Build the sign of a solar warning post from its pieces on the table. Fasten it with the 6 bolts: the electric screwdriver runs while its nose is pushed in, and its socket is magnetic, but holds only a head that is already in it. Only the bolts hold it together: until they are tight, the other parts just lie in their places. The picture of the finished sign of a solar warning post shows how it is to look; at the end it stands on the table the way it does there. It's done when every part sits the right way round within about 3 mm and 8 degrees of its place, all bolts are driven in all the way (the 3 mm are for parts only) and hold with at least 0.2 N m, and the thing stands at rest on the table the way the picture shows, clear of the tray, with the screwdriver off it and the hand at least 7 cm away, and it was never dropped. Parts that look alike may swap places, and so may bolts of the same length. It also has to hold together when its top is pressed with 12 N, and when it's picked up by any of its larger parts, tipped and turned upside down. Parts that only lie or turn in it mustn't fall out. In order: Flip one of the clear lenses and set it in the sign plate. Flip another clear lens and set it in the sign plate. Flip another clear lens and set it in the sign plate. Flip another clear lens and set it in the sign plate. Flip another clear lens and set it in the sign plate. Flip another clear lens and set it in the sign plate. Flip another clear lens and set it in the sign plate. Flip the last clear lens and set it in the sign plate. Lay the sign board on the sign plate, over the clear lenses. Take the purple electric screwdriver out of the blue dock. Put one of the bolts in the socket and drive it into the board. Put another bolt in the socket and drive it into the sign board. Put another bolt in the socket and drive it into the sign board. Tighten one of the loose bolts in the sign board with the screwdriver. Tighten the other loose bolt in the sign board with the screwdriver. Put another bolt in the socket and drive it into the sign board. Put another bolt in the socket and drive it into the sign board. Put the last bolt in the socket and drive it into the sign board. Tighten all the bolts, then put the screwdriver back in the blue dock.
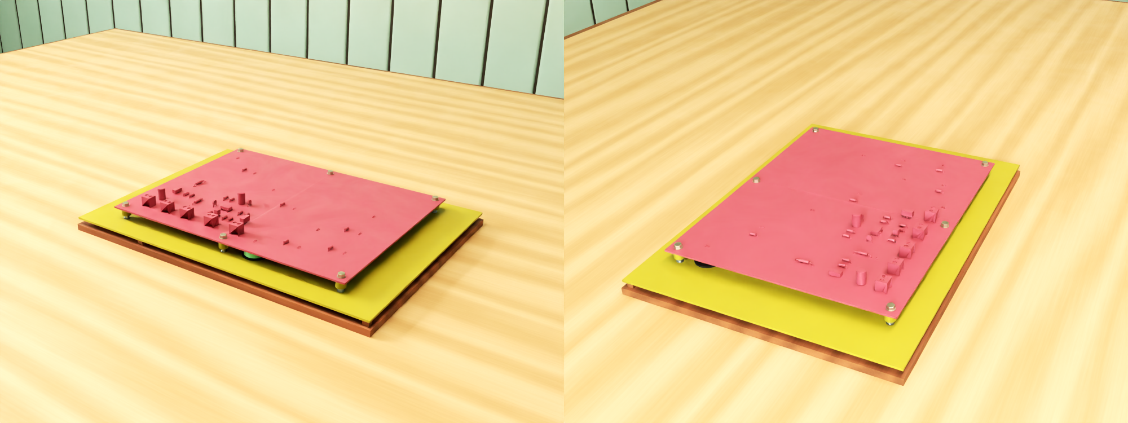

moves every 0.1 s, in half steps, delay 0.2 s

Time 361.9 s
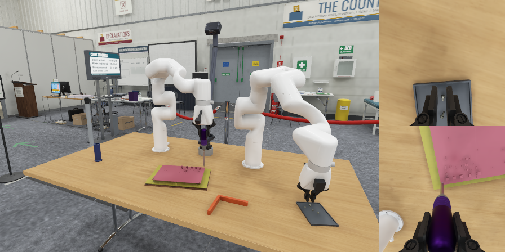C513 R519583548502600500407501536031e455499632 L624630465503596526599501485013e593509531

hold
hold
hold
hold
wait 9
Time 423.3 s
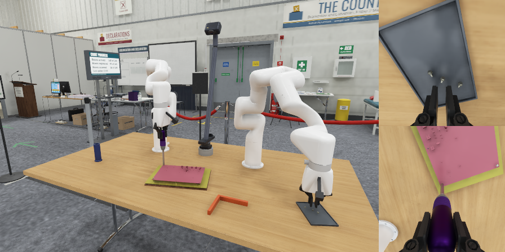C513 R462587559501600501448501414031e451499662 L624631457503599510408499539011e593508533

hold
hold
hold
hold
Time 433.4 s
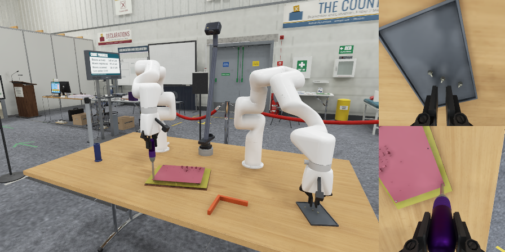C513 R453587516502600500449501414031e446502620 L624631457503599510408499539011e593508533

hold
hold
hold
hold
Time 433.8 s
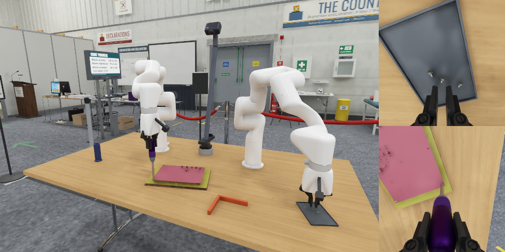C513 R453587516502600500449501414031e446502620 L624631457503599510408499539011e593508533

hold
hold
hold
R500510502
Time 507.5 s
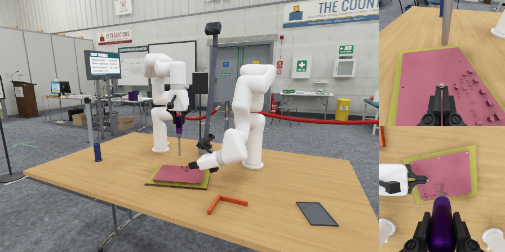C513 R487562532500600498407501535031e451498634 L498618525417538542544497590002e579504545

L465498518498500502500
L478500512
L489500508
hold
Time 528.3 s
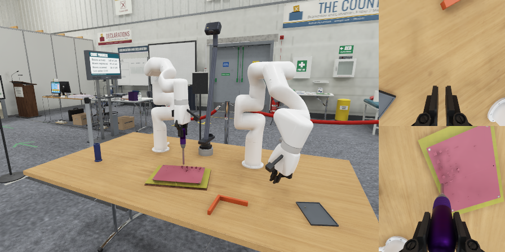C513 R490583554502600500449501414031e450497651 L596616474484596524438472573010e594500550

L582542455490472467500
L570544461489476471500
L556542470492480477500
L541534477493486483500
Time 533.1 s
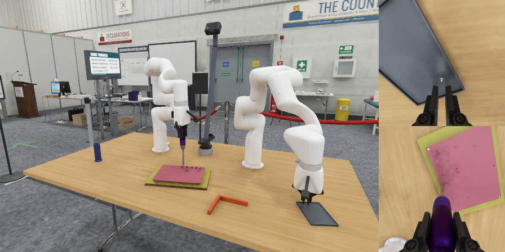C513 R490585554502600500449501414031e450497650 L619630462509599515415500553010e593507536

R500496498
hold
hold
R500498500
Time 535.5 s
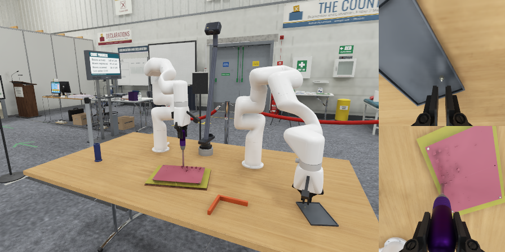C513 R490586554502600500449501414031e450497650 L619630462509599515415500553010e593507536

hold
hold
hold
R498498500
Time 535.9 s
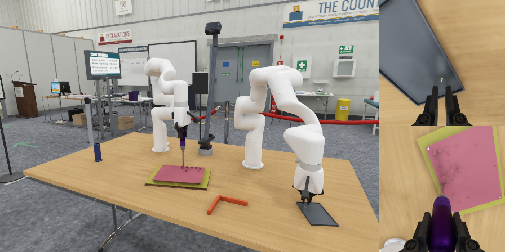C513 R490586554502600500449501414031e450497650 L619630462509599515415500553010e593507536

R498500500
hold
hold
R500500498
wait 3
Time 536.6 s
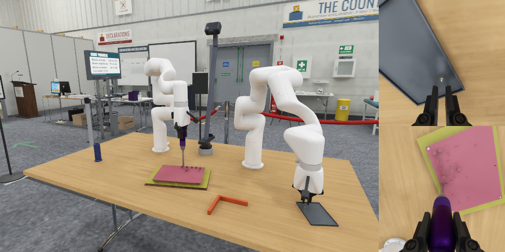C513 R490586554502600500449501414031e450497650 L619630462509599515415500553010e593507536

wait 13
R500504500
R500508500
R500512500
R500512502
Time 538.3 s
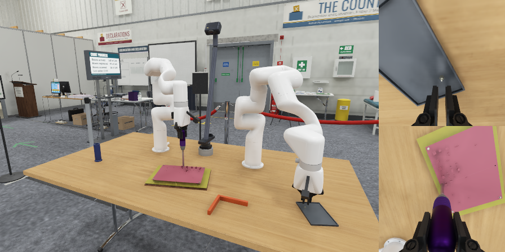C513 R490586554502600500449501414031e450497650 L619630462509599515415500553010e593507536

R500512502
hold
hold
hold
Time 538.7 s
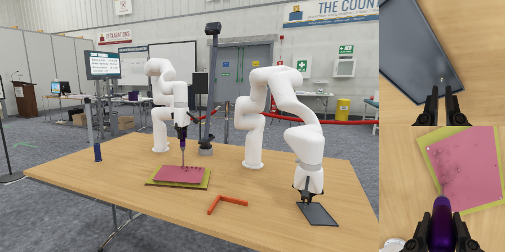C513 R490587554502600500449501414031e450497650 L619630462509599515415500553010e593507536

hold
hold
hold
hold
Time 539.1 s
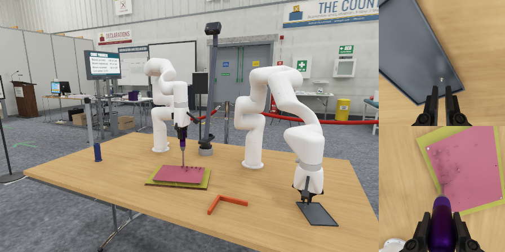C513 R490587554502600500449501414031e450497650 L619630462509599515415500553010e593507536

hold
hold
R500510500
hold
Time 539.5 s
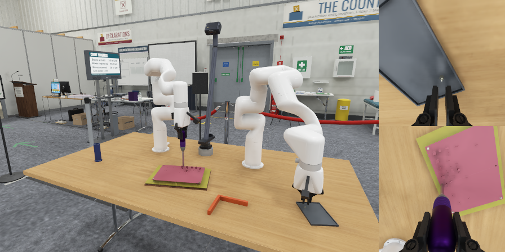C513 R490587554502600500449501414031e450497650 L619630462509599515415500553010e593507536

hold
hold
hold
hold
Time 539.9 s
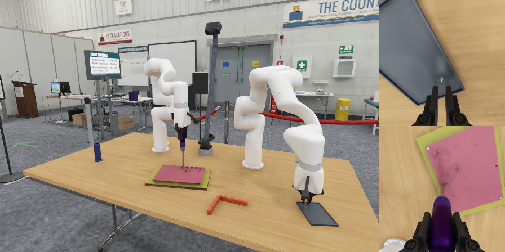C513 R490587554502600500449502414031e450497649 L619630462509599515415500553010e593507536

hold
hold
hold
hold
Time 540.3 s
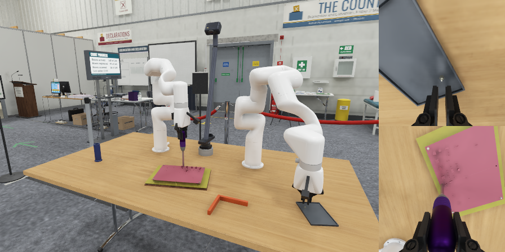C513 R490587554502600500449502414031e450497649 L619630462509599515415500553010e593507536

hold
hold
hold
R500510502
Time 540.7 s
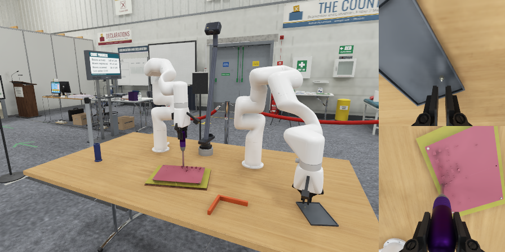C513 R490587554502600500449502414031e450497649 L619630462509599515415500553010e593507536

hold
R500508502
hold
hold
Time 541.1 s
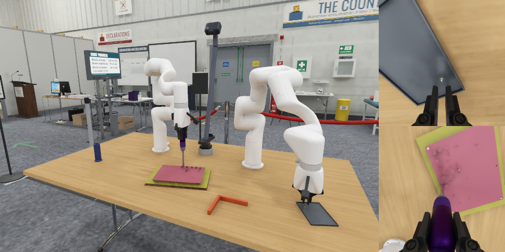C513 R490587554502600500449501414031e450497649 L619630462509599515415500553010e593507536

hold
hold
hold
hold
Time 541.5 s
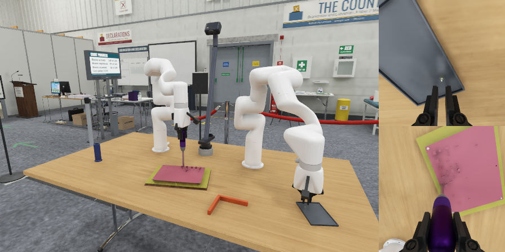C513 R490587554502600500449501414031e450497649 L619630462509599515415500553010e593507536

R498510500
hold
hold
hold
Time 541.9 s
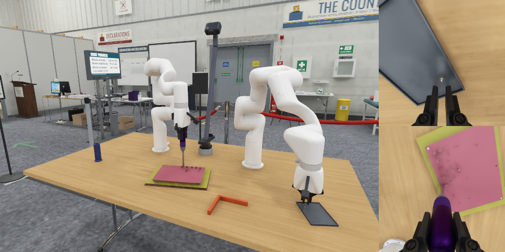C513 R490587554502600500449501414031e450497649 L619630462509599515415500553010e593507536

hold
hold
R500508502
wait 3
L500500498
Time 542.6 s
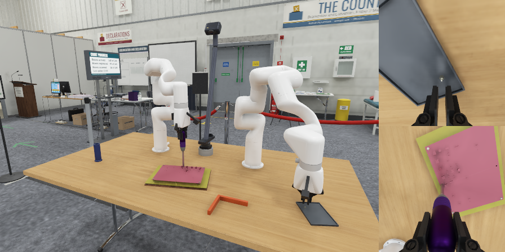C513 R490587554502600500449501414031e450497649 L619630462509599515415500553010e593507536

L497502494
L497504492
L494506491500502500500
L494506489
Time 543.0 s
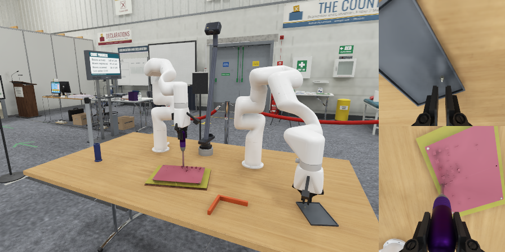C513 R490587554502600500449501414031e450497649 L619630461509599515415500553010e593507535

L495508493
L502508502
L505506505
L505506505
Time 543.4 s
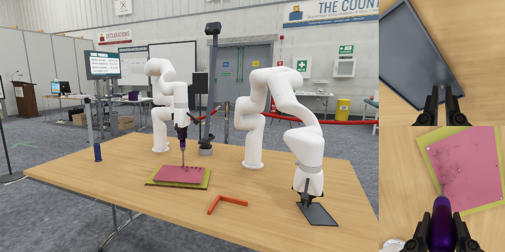C513 R490587554502600500449501414031e450497649 L618632460509599515416500554010e593508533

L503504504
L505506505
L505504503
L503504504
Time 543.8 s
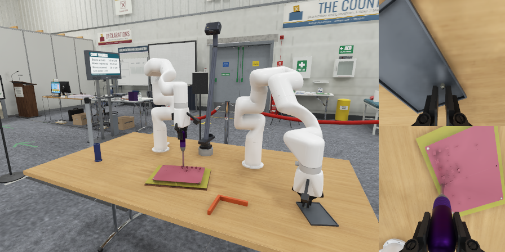C513 R490587554502600500449501414031e450497649 L619633461509599515416500554010e593508533

L501504504
L501504504
L503504504
R500498500 L500500500
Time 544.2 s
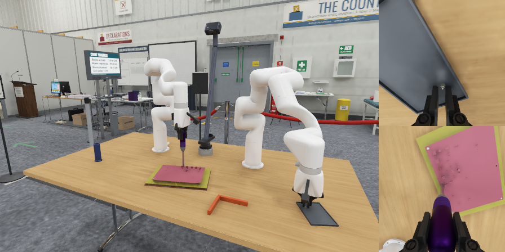C513 R490587554502600500449501414031e450497649 L619634461509599514416500554010e593508533

hold
hold
hold
hold
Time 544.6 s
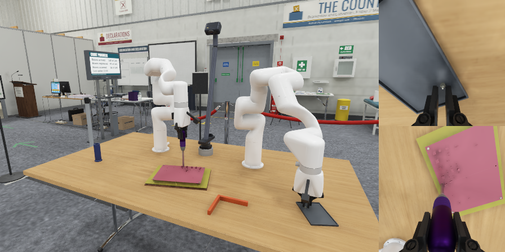C513 R490587554502600500449501414031e450497650 L619634461509599515416500554010e593508533

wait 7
R500500500
R500496500 L500502500500500500495
R500486500 L500502502500500500495
R500476500 L500502502500500500495
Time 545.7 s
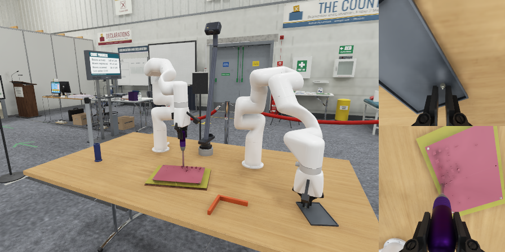C513 R490587554502600500449501414031e450497650 L619634461509599514416500554010e593508533

R500466498 L500502502500500500490
R500470500
R500474500
R500478500
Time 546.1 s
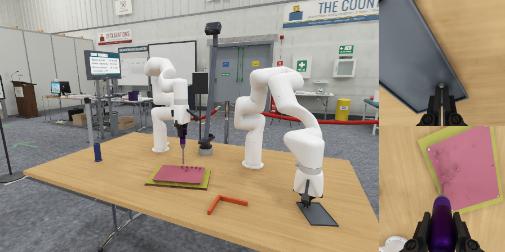C513 R490582554502600500449501414031e450497651 L619634461509599514416500554003e593508533

R500488500
hold
R500496498
hold
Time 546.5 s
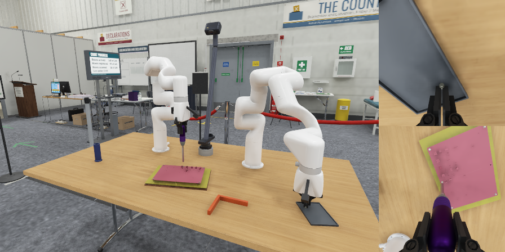C513 R490579554502600500449501414031e450497652 L619634461509599514416500554002e593508533

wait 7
R499494496 L500498500
R498488490 L498492498
R496476476 L494482501502502502500
R494466467 L487470504503506504500
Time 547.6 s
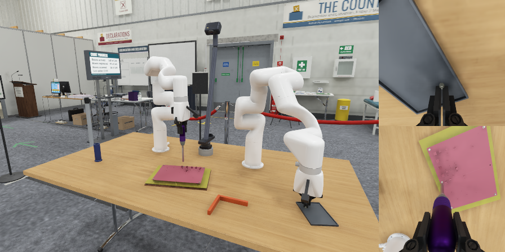C513 R490578553502600500449501414031e450497651 L619634462509599515416500554002e593508533

R491454451 L472464513504510510500
R491444439 L453458522505514515500
R488444433 L437454533508520521500
R491452439 L424454542509526527500
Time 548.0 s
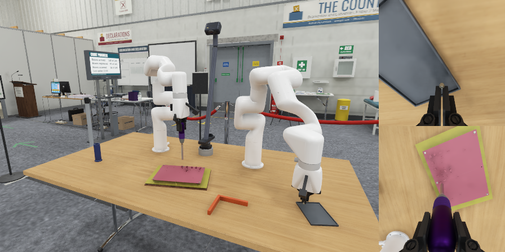C513 R488570544502600500449501414031e451497644 L614627464504599516420494559002e594505539

R491466451 L411458548509530531500
R491476461 L407462549508530533500
R496484474 L401466550506532535500
R498496488 L405476551506530535500
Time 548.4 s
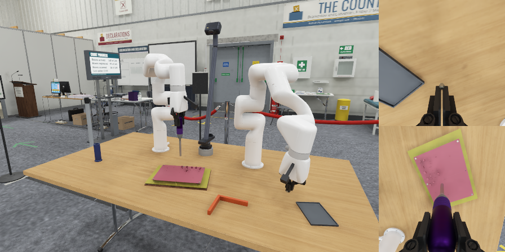C513 R486563534502600500449501414031e451498634 L599619472491597521434478572002e594500550

R499500496 L403482551504530536500
L404490553502530536500
R500500500 L400496554498530537500
L398500554498528537500
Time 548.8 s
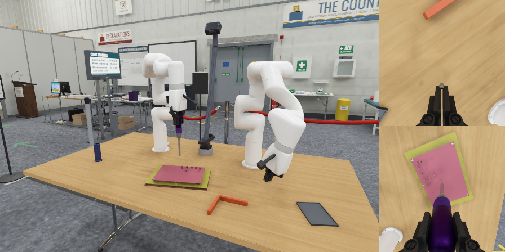C513 R486562531502600500449501414031e451498633 L577614483471591528461462584002e593499556

L397500552497528539500
L400500554495526539500
L402498556493524540500
L400496556491524540500
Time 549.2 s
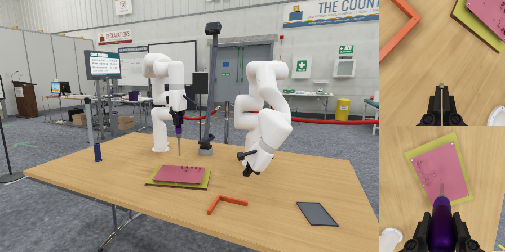C513 R486562531502600500449501414031e451498633 L557613494454583533489458590002e592498559

L398496554491524540500
L397500552488522539500
L396504555487522541500
L402510554487518541500
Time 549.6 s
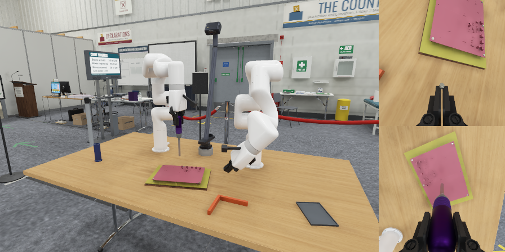C513 R486562531502600500449501414031e451498633 L536613505440570537516465592002e590498560

L398514554485518541500
L400518554484516539500
L402516554484514537500
L409516550485510533500
